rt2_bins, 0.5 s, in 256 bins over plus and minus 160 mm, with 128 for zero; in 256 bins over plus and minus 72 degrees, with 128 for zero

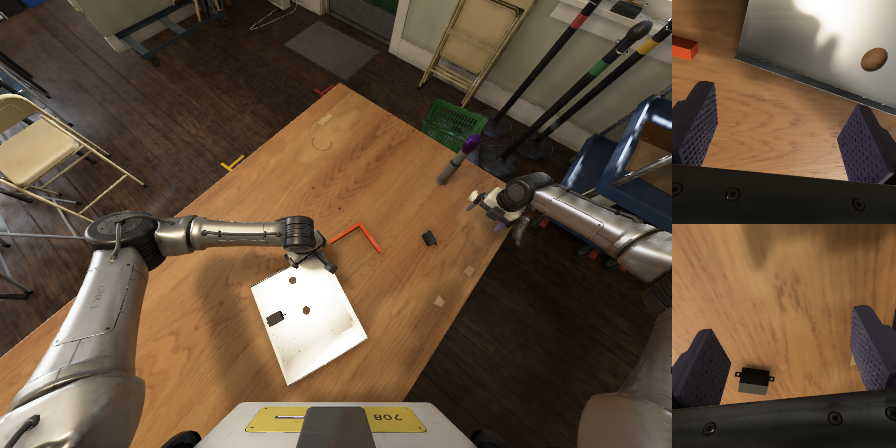R 510 -492 99, 0 1 -100, -70 -71 -1, 94. L 387 89 98, 1 0 -100, -63 78 0, 94. Base. Head 0 69. Camera 216 0 776, 36 0 -93, 0 -100 0

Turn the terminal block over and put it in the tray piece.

0 128 128 128 128 128 128 1 128 128 128 128 128 128 0 179 84 134 128 128
